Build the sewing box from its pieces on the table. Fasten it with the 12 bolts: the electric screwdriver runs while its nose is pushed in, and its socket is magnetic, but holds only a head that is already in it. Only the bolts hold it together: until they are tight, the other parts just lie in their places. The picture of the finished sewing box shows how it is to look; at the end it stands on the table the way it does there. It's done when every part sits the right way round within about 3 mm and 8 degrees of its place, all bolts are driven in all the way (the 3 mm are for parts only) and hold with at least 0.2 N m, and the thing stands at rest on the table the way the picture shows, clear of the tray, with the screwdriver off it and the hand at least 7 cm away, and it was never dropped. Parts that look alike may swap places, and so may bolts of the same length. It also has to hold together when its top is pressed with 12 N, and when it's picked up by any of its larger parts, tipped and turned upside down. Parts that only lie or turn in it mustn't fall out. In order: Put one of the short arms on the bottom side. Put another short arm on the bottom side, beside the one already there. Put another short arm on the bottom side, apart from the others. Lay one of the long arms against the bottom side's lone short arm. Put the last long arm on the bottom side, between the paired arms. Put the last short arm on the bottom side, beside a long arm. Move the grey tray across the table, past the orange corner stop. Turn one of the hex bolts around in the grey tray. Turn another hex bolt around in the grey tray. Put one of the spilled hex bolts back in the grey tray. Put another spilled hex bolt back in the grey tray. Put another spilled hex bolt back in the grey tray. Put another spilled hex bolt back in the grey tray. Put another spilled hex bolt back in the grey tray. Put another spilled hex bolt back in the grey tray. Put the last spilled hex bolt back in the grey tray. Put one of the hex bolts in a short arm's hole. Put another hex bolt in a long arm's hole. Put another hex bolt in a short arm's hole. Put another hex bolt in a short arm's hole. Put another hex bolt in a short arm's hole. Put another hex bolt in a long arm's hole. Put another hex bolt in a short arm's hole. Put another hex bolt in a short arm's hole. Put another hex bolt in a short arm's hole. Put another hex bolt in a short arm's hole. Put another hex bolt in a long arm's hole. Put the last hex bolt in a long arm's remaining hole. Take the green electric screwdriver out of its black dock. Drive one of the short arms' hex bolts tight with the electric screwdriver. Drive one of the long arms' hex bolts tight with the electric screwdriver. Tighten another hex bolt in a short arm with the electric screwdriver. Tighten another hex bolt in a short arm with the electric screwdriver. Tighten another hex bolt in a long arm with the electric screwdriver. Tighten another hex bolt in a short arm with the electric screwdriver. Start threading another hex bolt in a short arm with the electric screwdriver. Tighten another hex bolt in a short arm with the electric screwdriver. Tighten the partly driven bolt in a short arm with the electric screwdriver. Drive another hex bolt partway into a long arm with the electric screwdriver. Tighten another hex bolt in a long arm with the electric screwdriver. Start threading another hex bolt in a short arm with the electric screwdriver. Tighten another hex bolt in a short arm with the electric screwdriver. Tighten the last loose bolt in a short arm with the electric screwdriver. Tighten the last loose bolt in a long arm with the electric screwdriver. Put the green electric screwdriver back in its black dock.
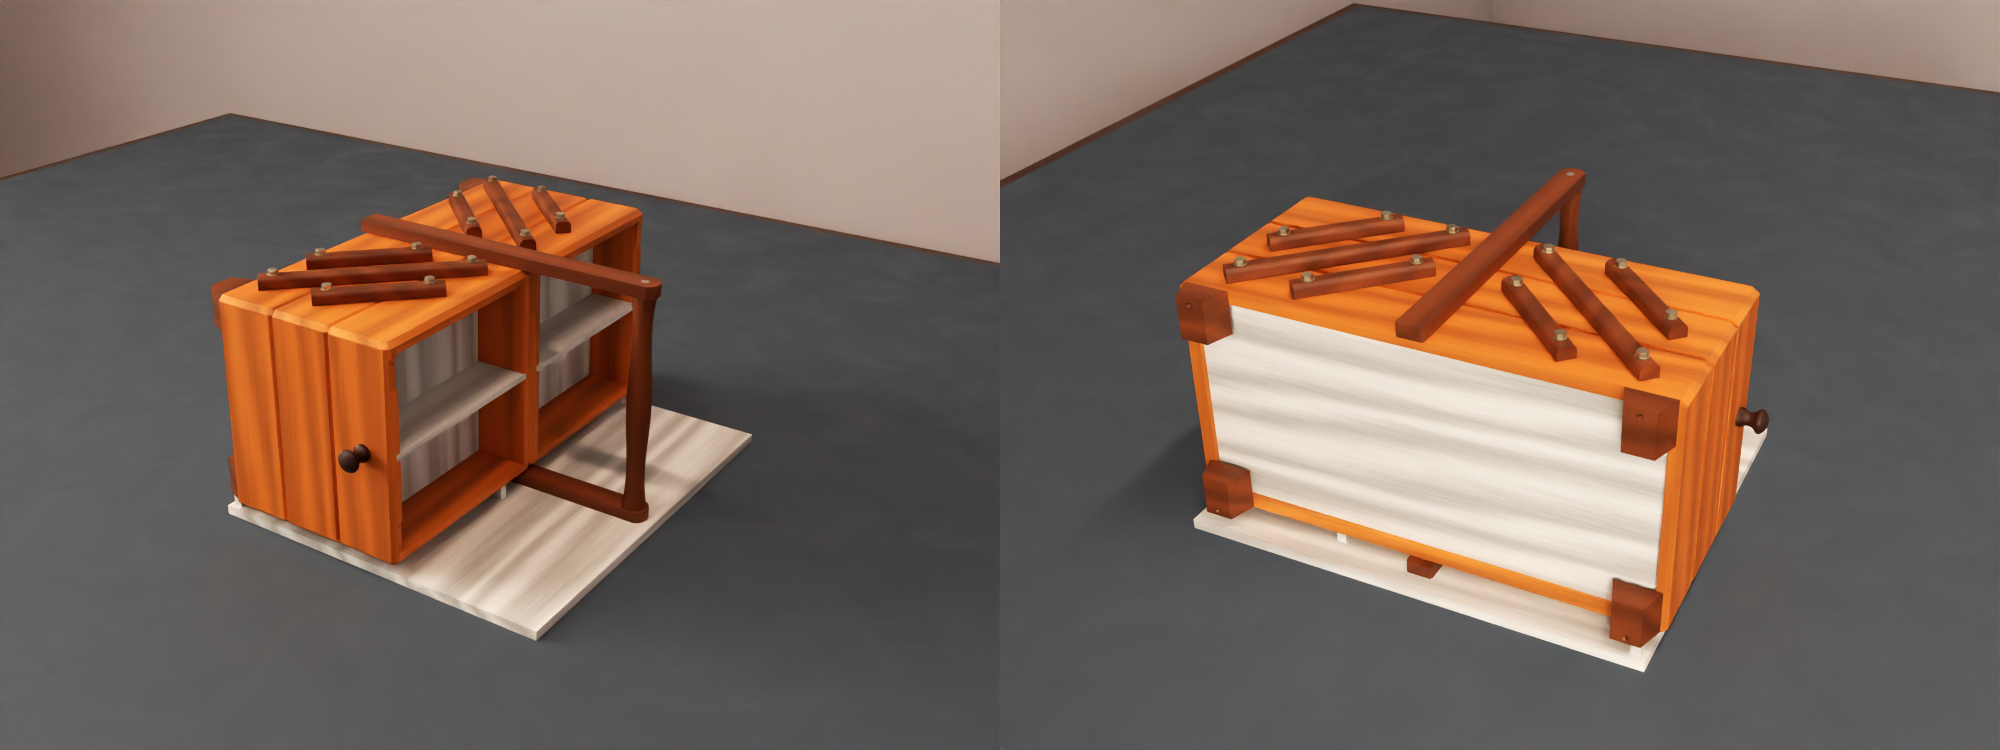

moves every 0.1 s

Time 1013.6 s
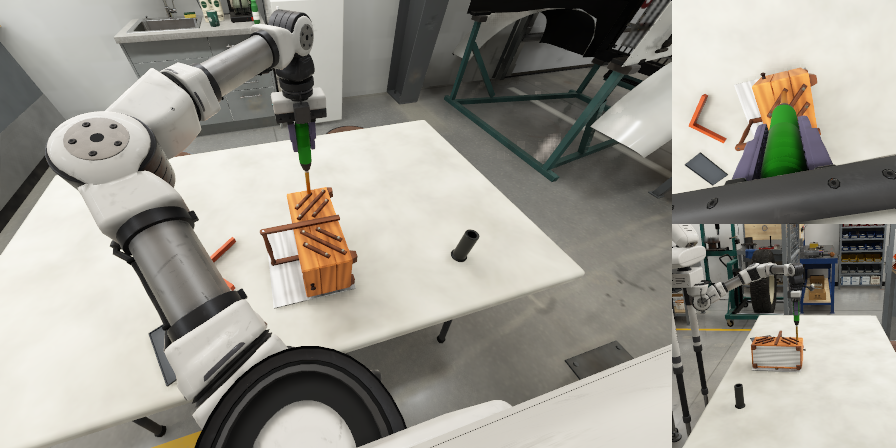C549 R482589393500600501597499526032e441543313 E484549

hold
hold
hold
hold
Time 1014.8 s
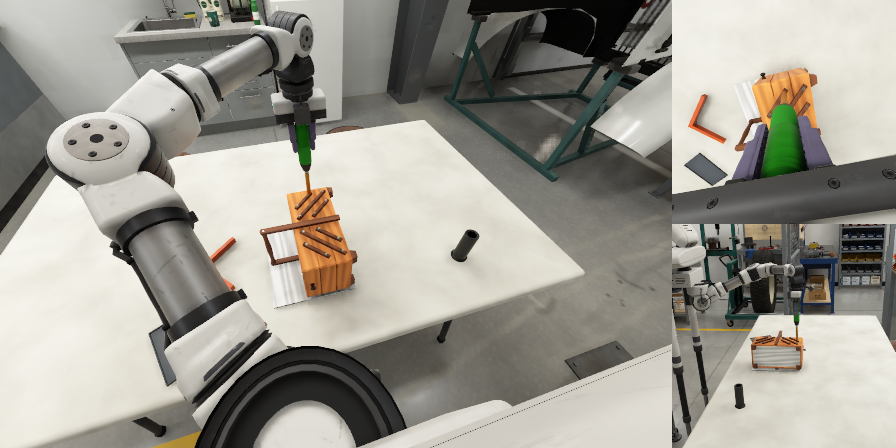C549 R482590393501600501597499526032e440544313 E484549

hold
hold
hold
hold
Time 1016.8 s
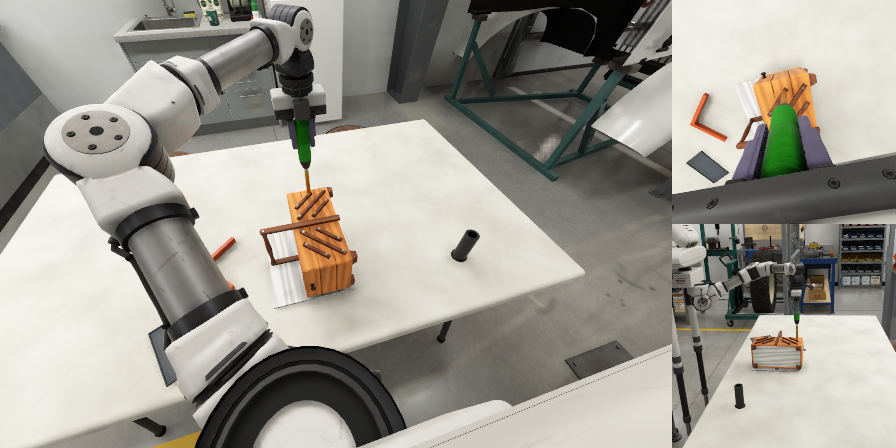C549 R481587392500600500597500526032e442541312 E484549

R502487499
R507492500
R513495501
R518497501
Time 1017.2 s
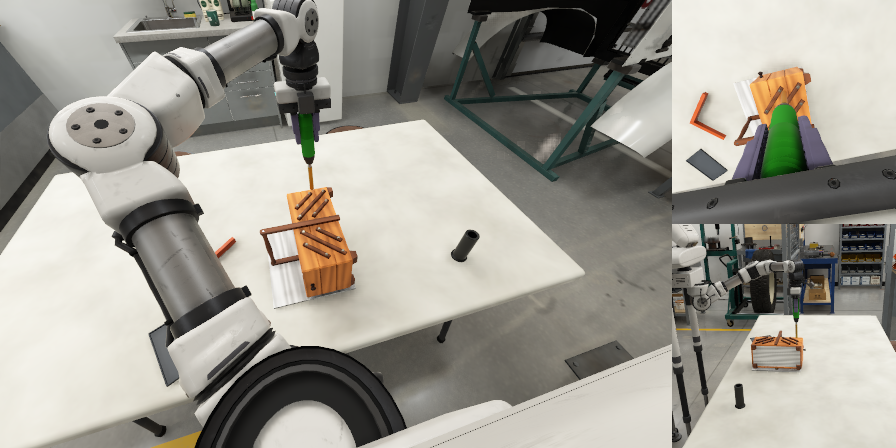C549 R484584393500600500597500526032e444540313 E484549

R519498500
R517499500
R513500500
R508502500
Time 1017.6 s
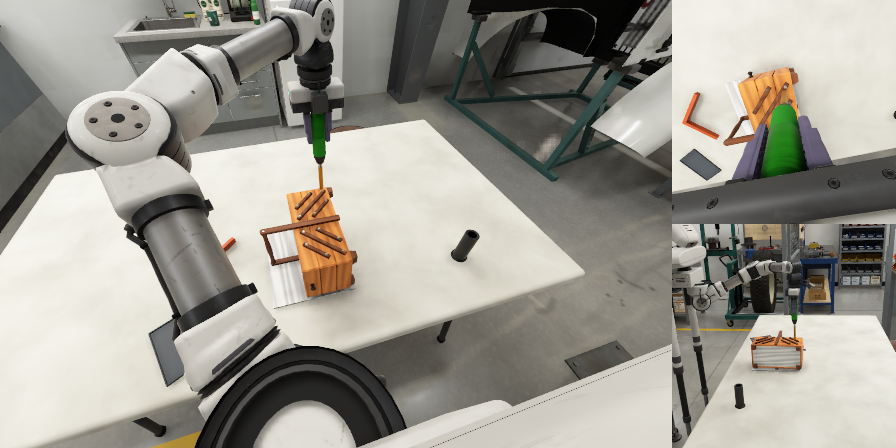C549 R491584393500600500597500526032e447539315 E484549

hold
hold
hold
R501499499
hold
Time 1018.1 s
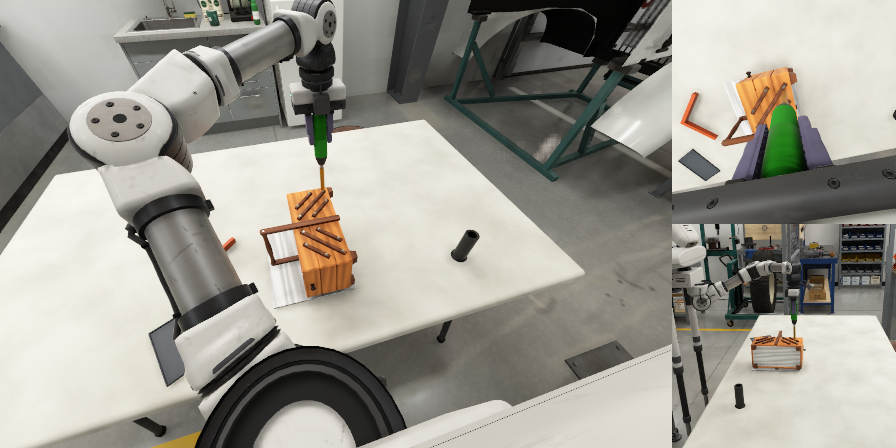C549 R492585393500600500597500526032e447540316 E484549

R500499500
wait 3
R500500501
R500502504
R499503506
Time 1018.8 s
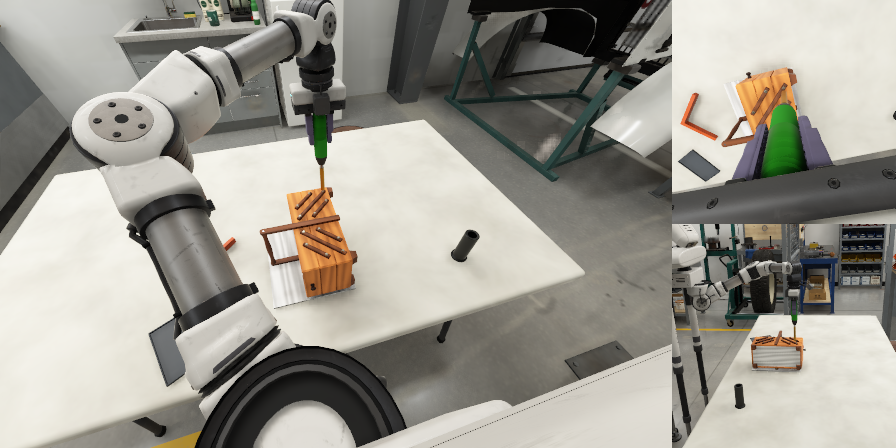C549 R492585394500600500597500526032e447540316 E484549

R499503506
R499502504
R500502501
R500502500
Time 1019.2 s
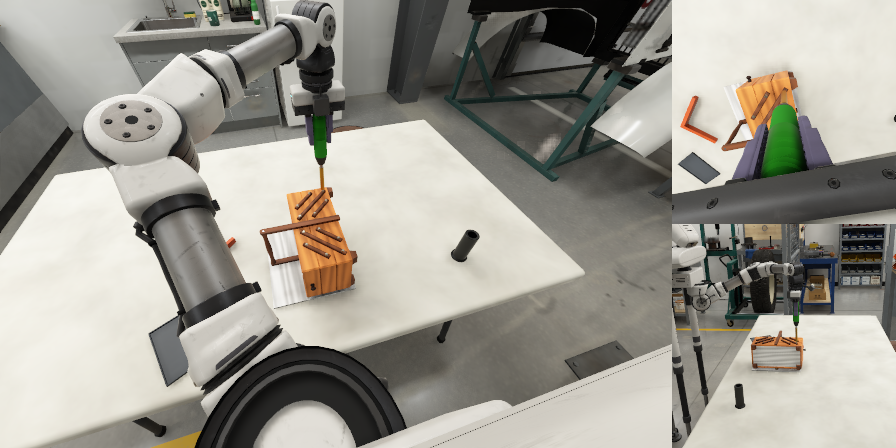C549 R492587395500600500597500526032e448541317 E484549

R500503499
R500503500
R500503500
R500504500
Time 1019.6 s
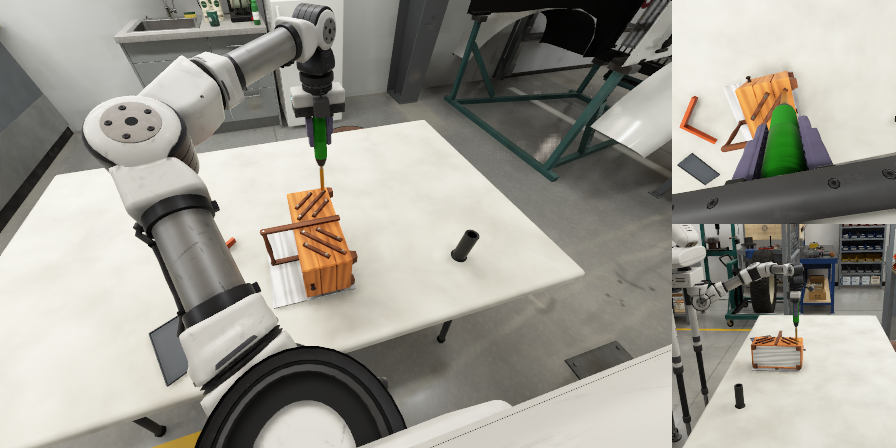C549 R492588395500600500597500526032e448542317 E484549

hold
hold
hold
hold
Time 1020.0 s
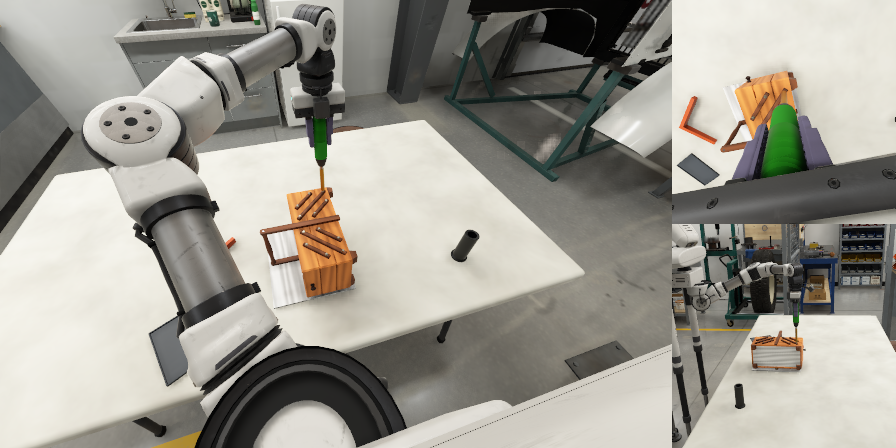C549 R492588395500600501597500526032e448542317 E484549

hold
R500503500
R500505500
hold
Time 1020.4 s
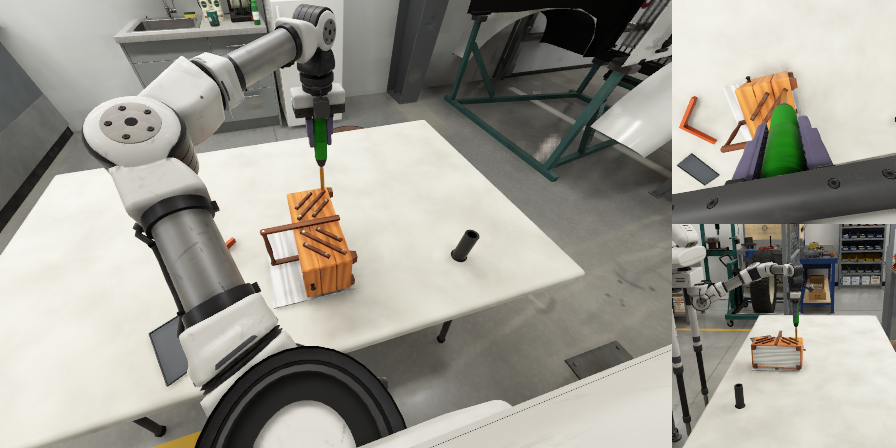C549 R492588395500600501597500526032e448542317 E484549

R499505500
R499504500
R499505500
R500506500
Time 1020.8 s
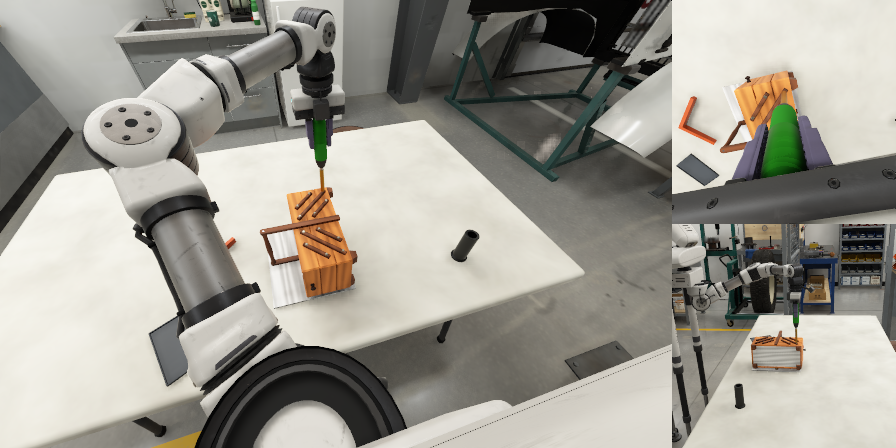C549 R492589395500600500597500526032e447542317 E484549

hold
R500505500
R499505500
R499506500
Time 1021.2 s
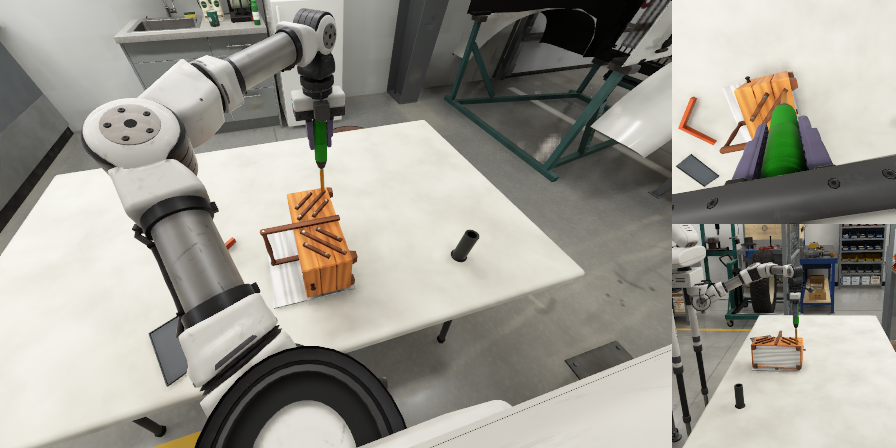C549 R492589395500600501597500526032e447542317 E484549

hold
hold
R500506501
hold
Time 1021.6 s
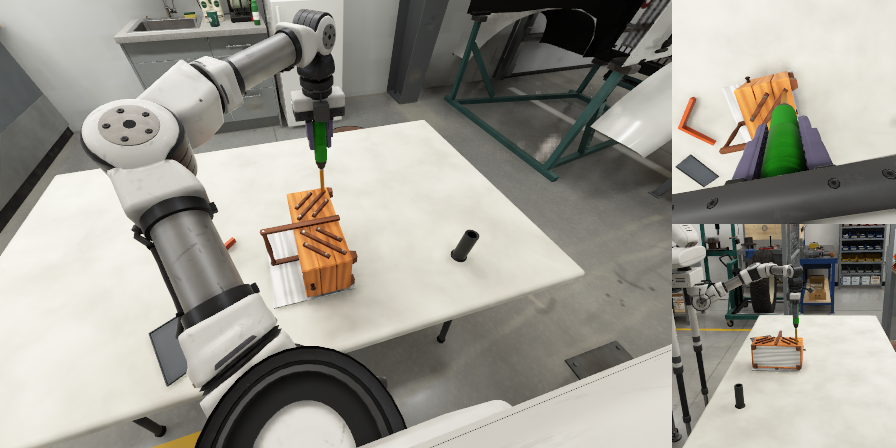C549 R492590395500600501597500526032e447542317 E484549

hold
R499507500
hold
hold
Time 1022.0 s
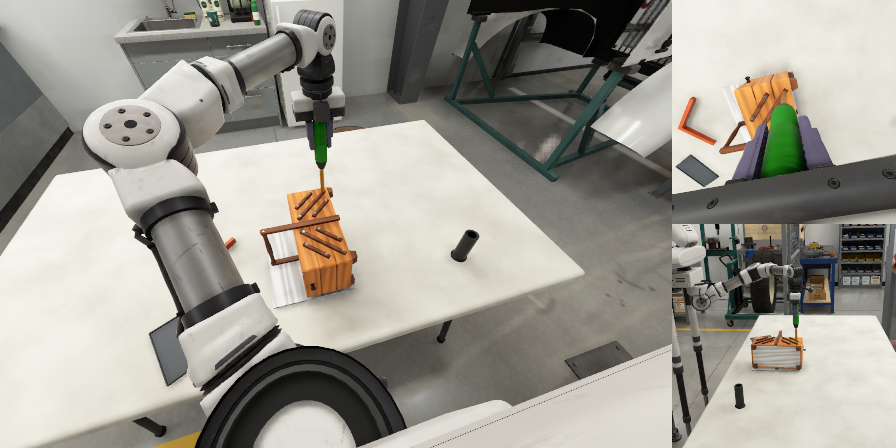C549 R492590395500600501597500526032e447542317 E484549

hold
hold
hold
hold
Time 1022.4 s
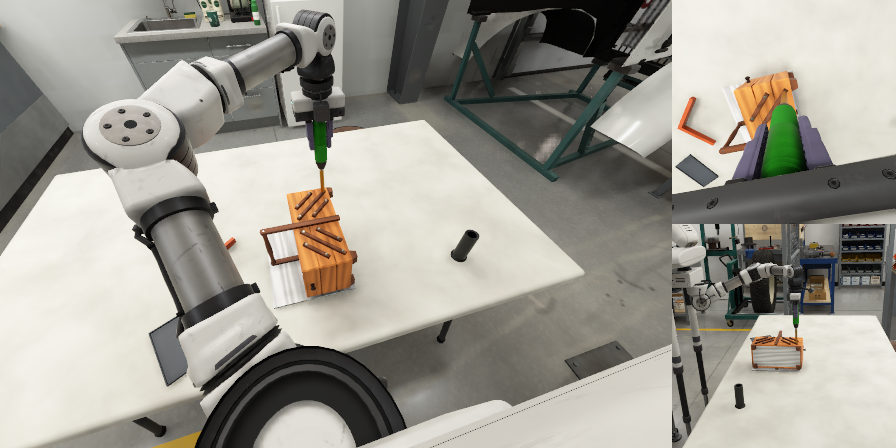C549 R492590395500600501596500526032e447542317 E484549

hold
hold
hold
hold
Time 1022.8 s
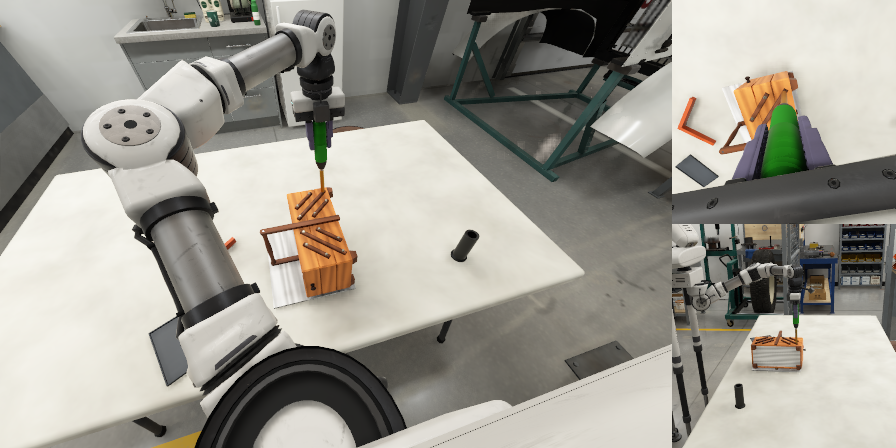C549 R492590395500600501597500526032e447542317 E484549

R500507500
hold
hold
hold
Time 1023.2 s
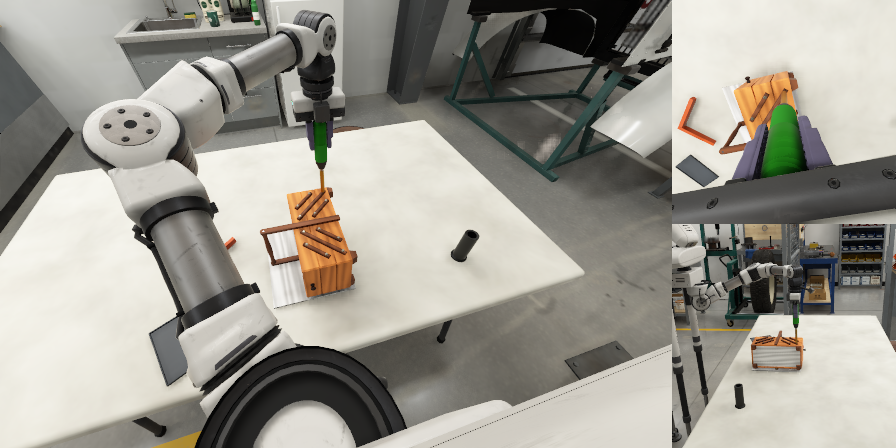C549 R492590395500600501597500526032e447542317 E484549

hold
hold
hold
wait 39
R499506501
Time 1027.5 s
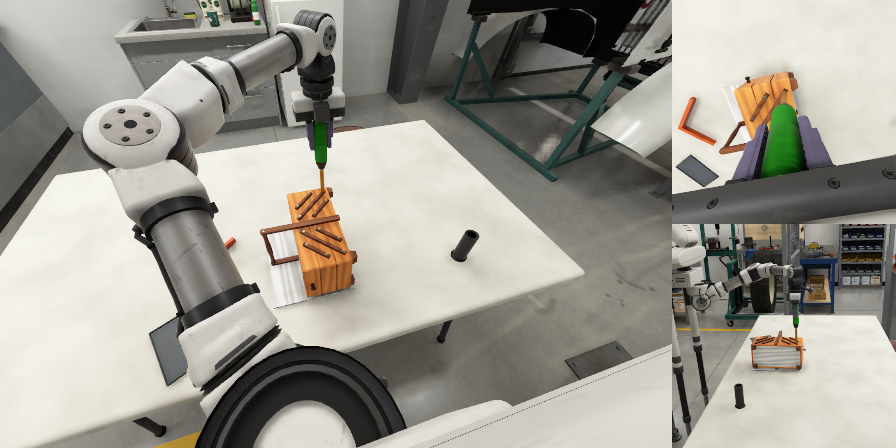C549 R492590395500600501597500526032e447542317 E484549

R499505501
R499503500
R500502500
R500500500
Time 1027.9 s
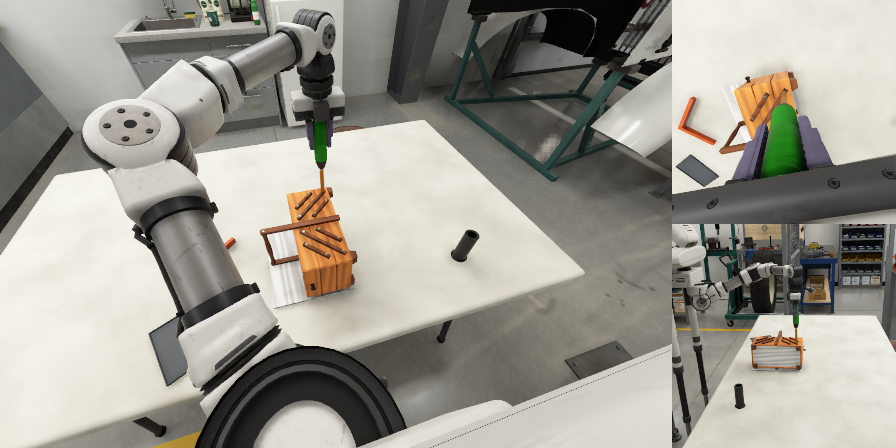C549 R492589395500600501597500526032e447542317 E484549

R500500500
R499499500
R499499500
R499499500
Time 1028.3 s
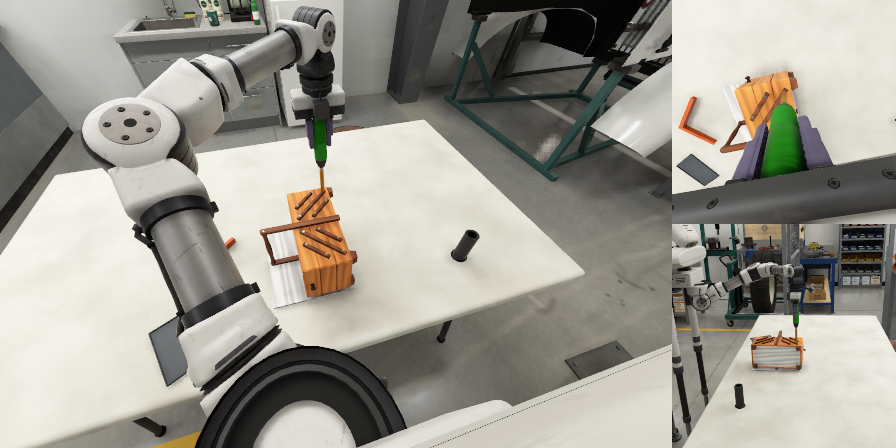C549 R491589395500600500597499526032e447542317 E484549

hold
hold
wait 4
R500501500
R499504500
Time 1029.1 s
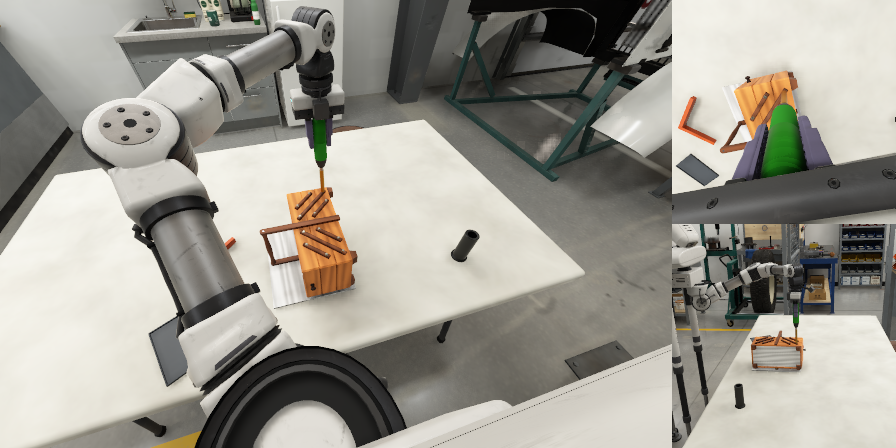C549 R491589395501600500597499526032e447542317 E484549

R499507500
R499509500
hold
hold
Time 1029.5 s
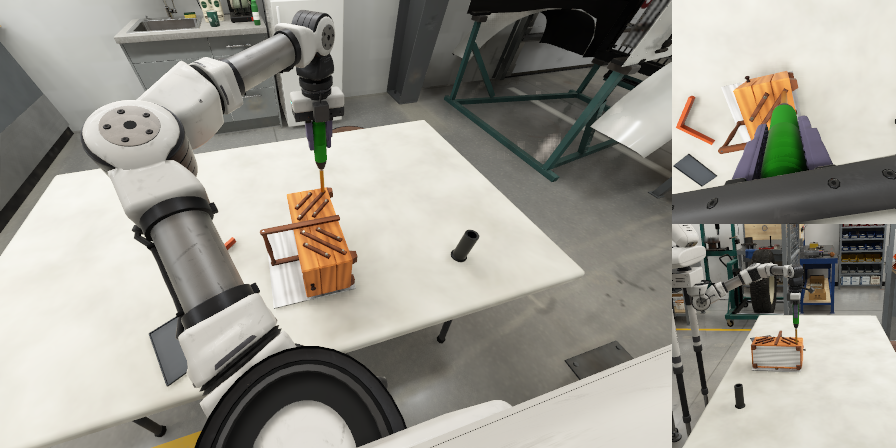C549 R491590395501600501596499527032e447542317 E484549

hold
R499507501
hold
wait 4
R499508500
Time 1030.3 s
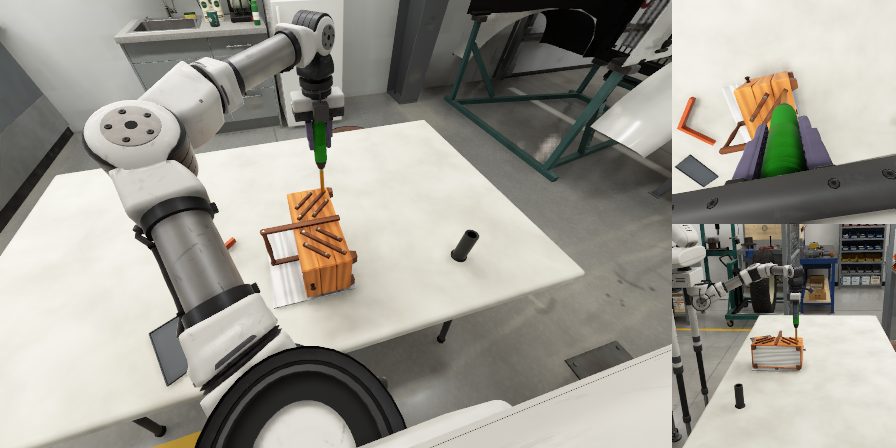C549 R491590396501600500597499526032e447543318 E484549

hold
hold
R499507501
hold
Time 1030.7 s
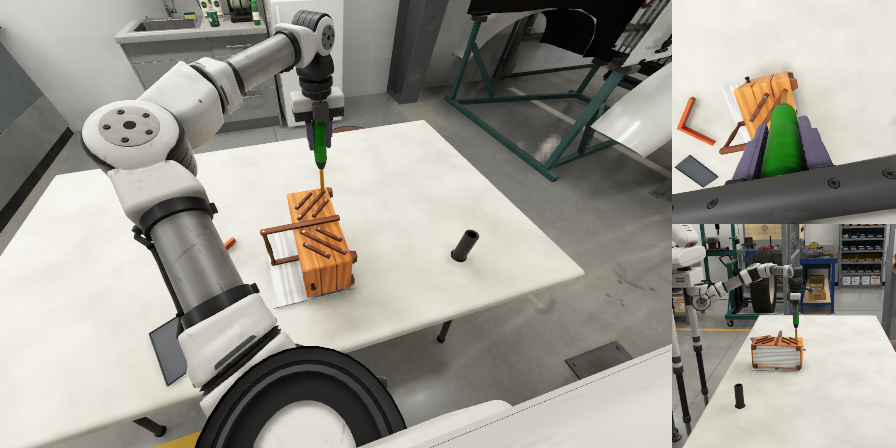C549 R491590395501600501597499526032e447543317 E484549

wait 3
R499508501
hold
hold
Re500498499
hold
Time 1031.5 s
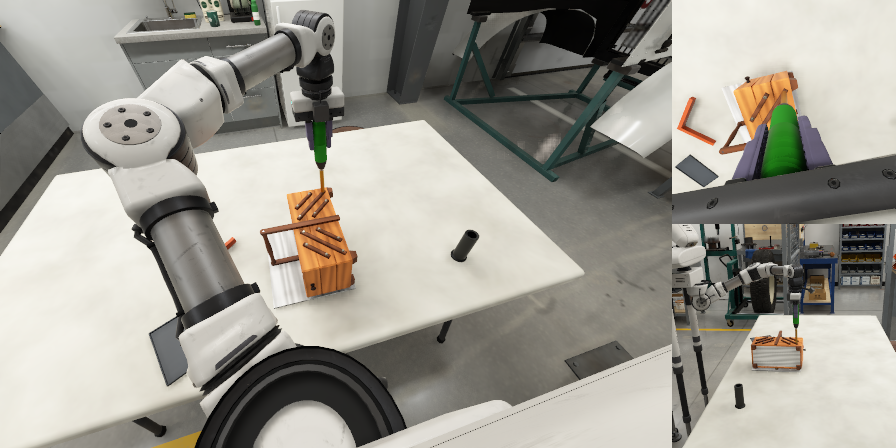C549 R491590396501600500597499526032e447542317 E484549

hold
hold
hold
hold
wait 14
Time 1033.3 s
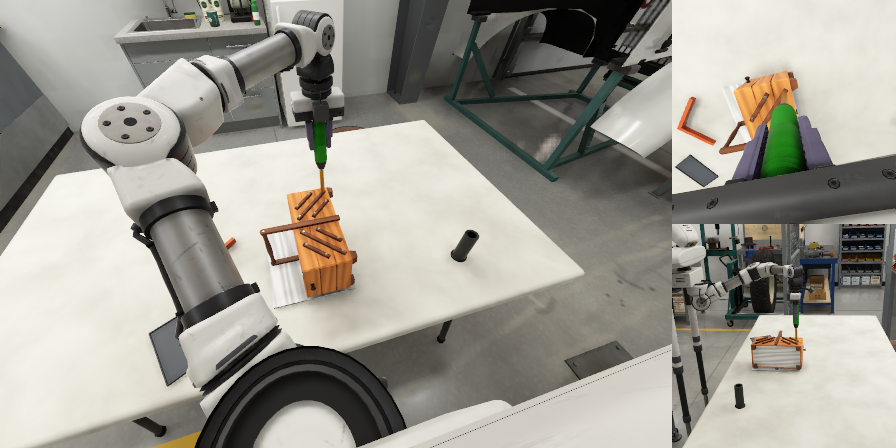C549 R491590396501600500597499526032e447542317 E484549

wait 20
R499506500
R500503500
R499499501
R499494501
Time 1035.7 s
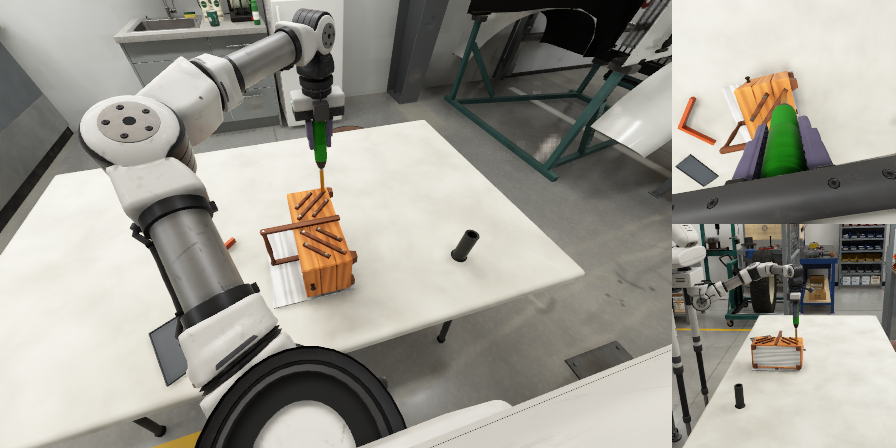C549 R491589395501600501597499526032e447541317 E484549

R499490501
R500486500
R505483498
R512484496
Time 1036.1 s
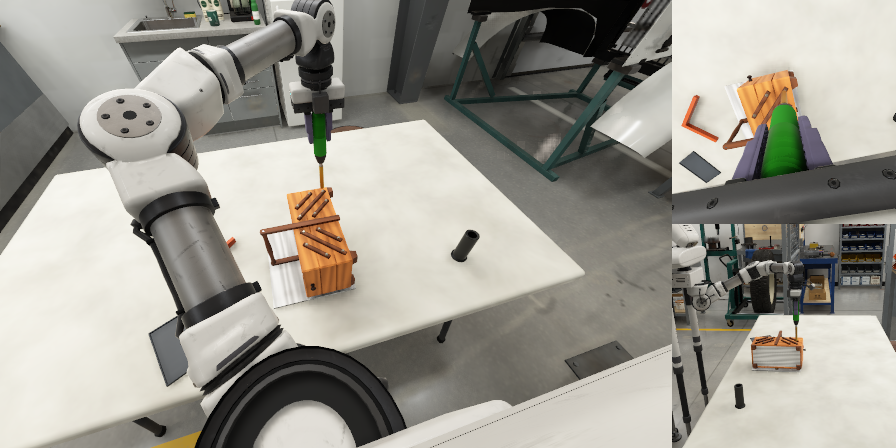C549 R492585395500600500597500526032e449539317 E484549

R521486494
R529487491e509501507
R537489488
R543491487
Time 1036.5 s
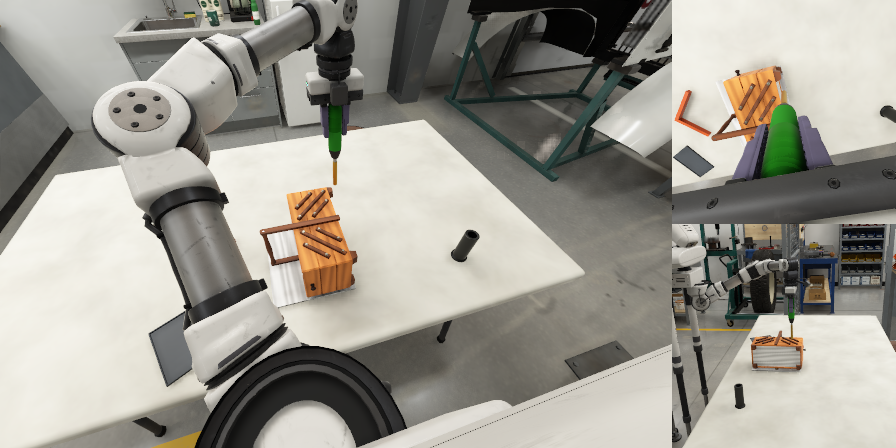C549 R503580392500600500597500526032e453538319 E484549

R548493486
R550494486e521497511
R550495486
R550496487
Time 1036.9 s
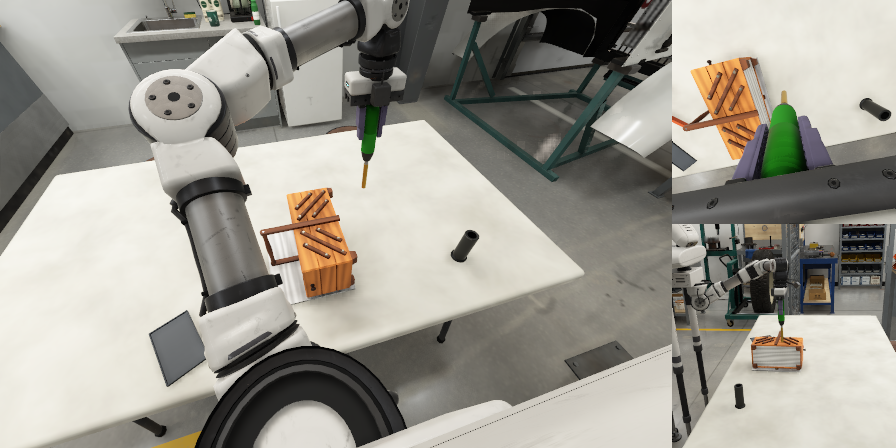C549 R523578386500600500597500526032e461537323 E484549

R551498486
R551499485e528508515
R551502485
R551504486
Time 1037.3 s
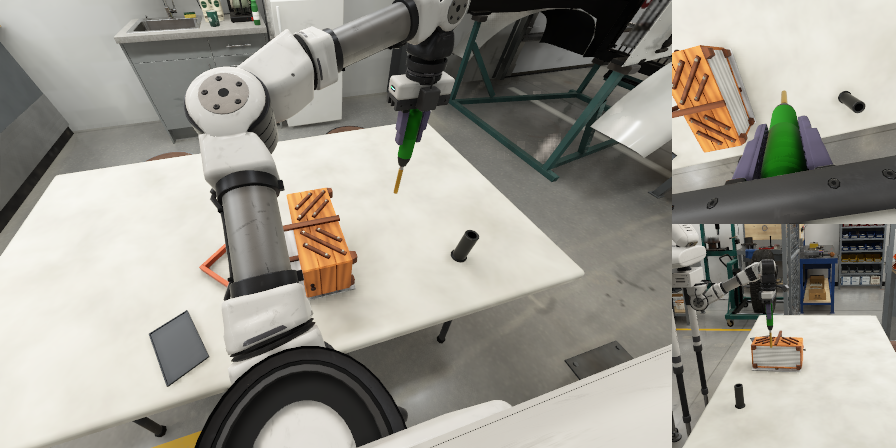C549 R541577381500600500597500526032e473538328 E484549

R551505486
R551504485
R550506485
R550508485
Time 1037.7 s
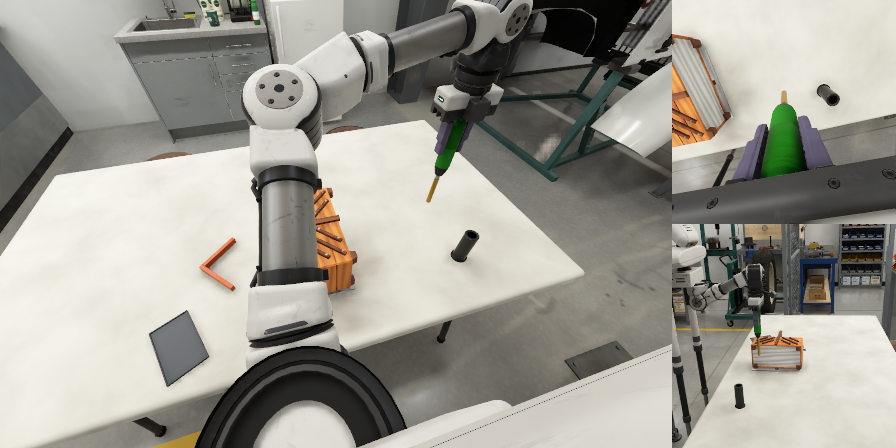C549 R563580375500600500597500526032e488538332 E484549

R549510486
R548512487
R544513488
R539515489
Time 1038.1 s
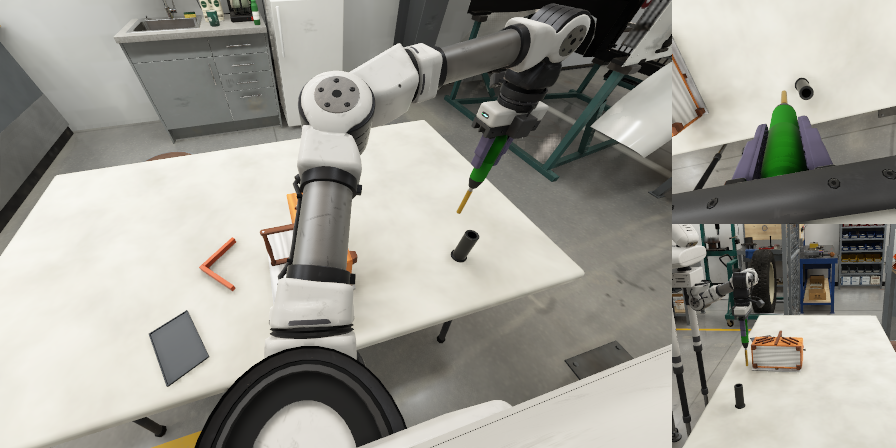C549 R585585369500600500597500526032e503541333 E484549

R532517491
R525518493
R518517495
R511515496
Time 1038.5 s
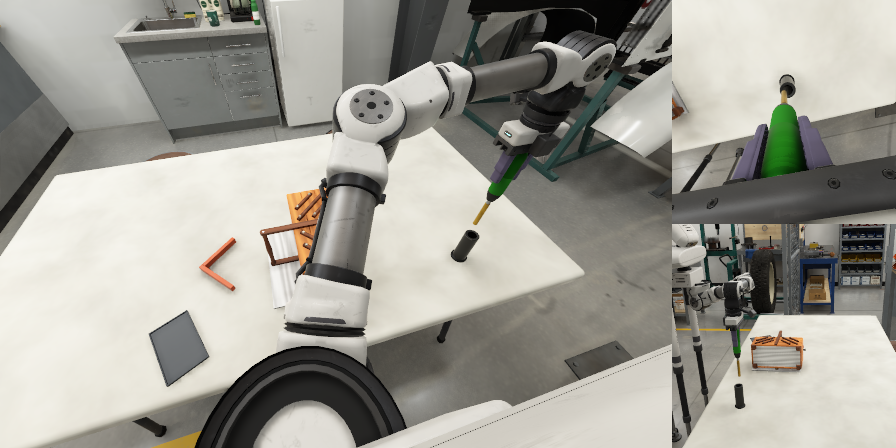C549 R595592366500600500597500526032e513545333 E484549

R505512497
R502508498
R500504499
hold
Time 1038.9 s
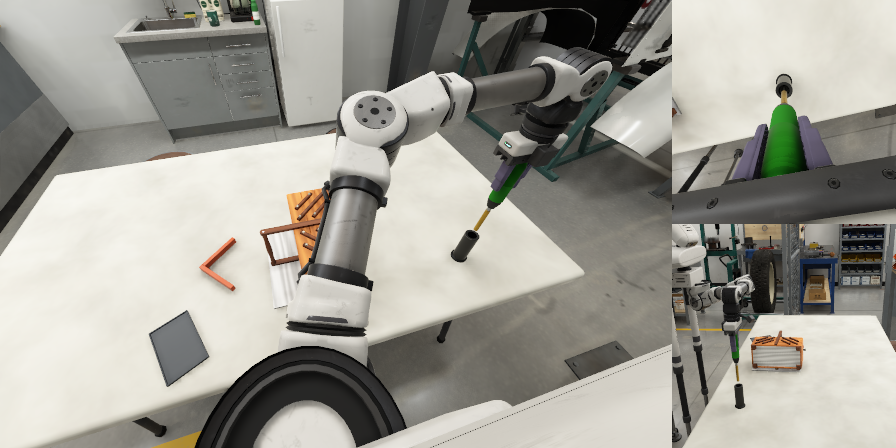C549 R598597365500600500597500526032e513547334 E484549

hold
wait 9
R500501500
R500504500
R500510500
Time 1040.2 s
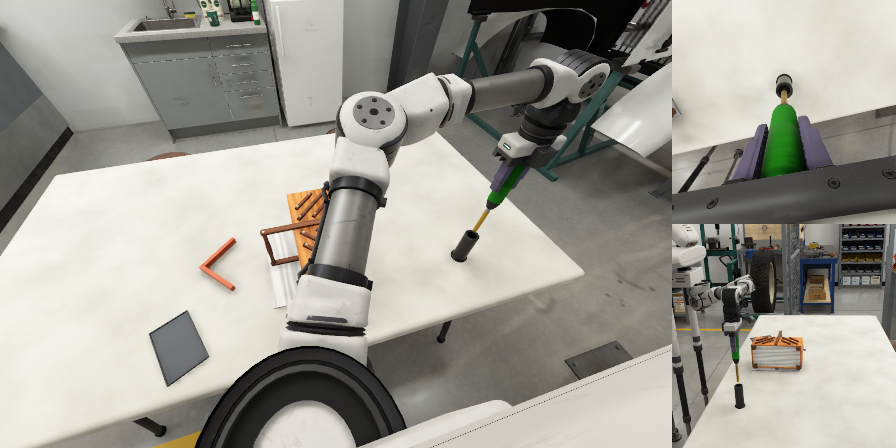C549 R597598365500600500597500526032e513547334 E484549

R500516501
R500520501
R500521500
R500522499
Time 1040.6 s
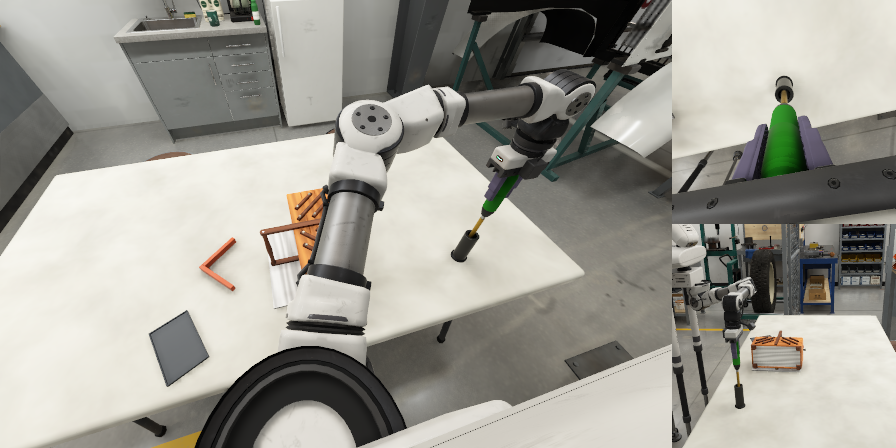C549 R597606366500600500597500526032e512551335 E484549

R500523499
R500523500
R500523500
R500523500
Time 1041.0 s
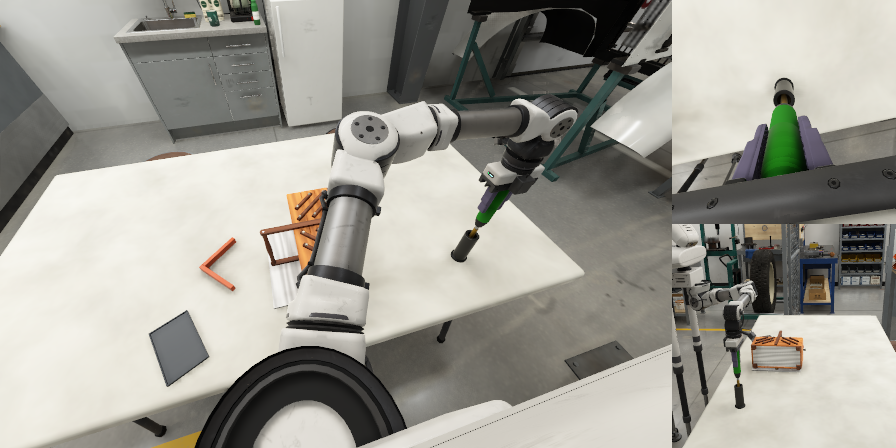C549 R598615365500600500597500526032e512555337 E484549

R499523500
R499517500
hold
hold
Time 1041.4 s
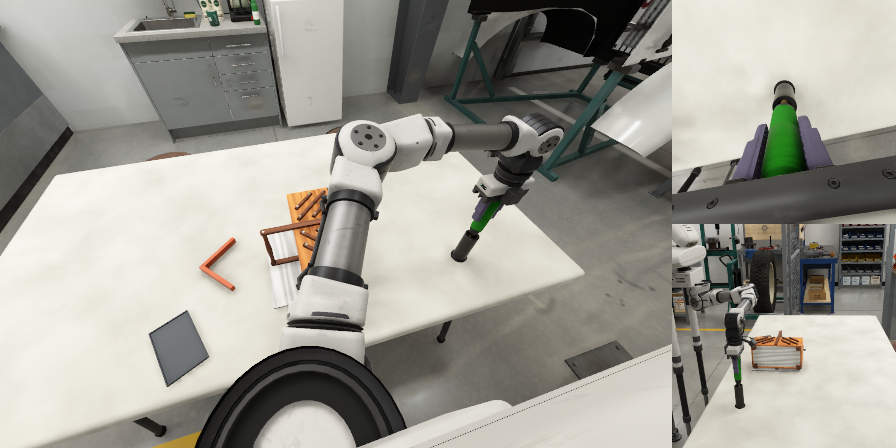C549 R597623365500600500597500526032e512558338 E484549

R500498499
hold
R500499500
R500504500
